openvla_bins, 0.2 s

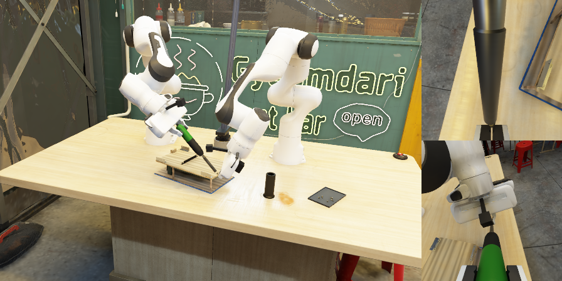R -106 -38 1334, 76 65 5, -36 48 -80, 30. L 41 128 1374, -50 79 36, 13 -34 93, 2. Camera 717, 3 -94 -34

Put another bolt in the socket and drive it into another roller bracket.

130 131 129 139 140 131 0 128 128 128 128 128 128 0
